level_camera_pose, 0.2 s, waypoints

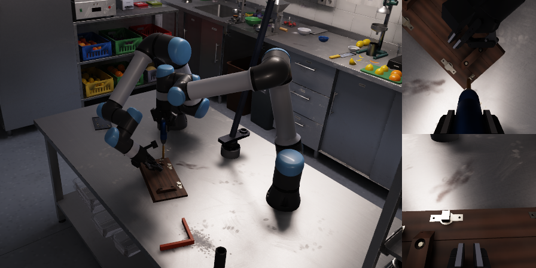R -145 1092 1574, 69 69 22, 31 0 -95, 10. L -126 930 1681, -1 100 1, -92 -1 39, 32. Camera 1892, 3 50 87, 100 -5 0
R464773644569569522531500405010 L469732670499600501408499539032

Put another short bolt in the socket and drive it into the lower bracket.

L469733670500600501408500539023
